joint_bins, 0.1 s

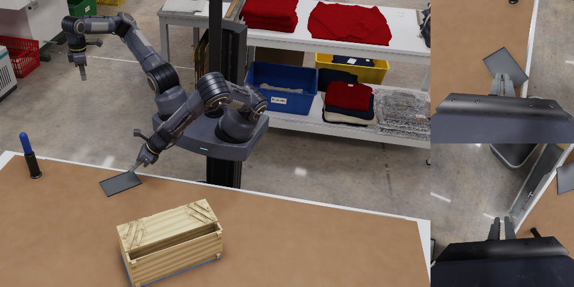R joints 120 48 128 102 -59 109 44, 232 -490 311, 0 0 -100, 71 71 0, 10. L joints -18 58 20 116 29 -24 101, 412 -138 83, 38 -56 -74, -90 -40 -15, 6. Torso joints 506. Base. Camera 1376 706 1186, -71 -35 -62, -46 89 2

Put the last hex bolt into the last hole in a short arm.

128 128 128 128 128 128 128 22 115 113 110 129 133 145 112 0 128 128 128 128
